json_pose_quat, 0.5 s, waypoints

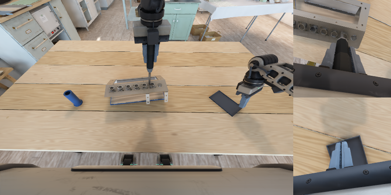R 371 -487 54, -38 -15 -91, -46 89 4, 2. L 465 -14 254, 0 0 -100, 13 -99 0, 28. Base. Head 0 55. Camera 113 0 489, 57 0 -82, 0 -100 0
{"right": {"position": [0.371, -0.487, 0.054], "rotation": [0.205, 0.235, -0.950, 0.028], "gripper": 0.002}, "left": {"position": [0.465, -0.014, 0.254], "rotation": [0.000, 0.998, 0.064, -0.001], "gripper": 0.028}, "base": [0.000, 0.000, 0.000], "head": [0.000, 0.961]}

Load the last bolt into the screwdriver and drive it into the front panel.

{"right": {"position": [0.351, -0.387, 0.044], "rotation": [0.107, 0.405, -0.896, -0.147], "gripper": 0.000}, "left": {"position": [0.425, -0.034, 0.274], "rotation": [0.000, 0.993, 0.114, -0.001], "gripper": 0.000}}
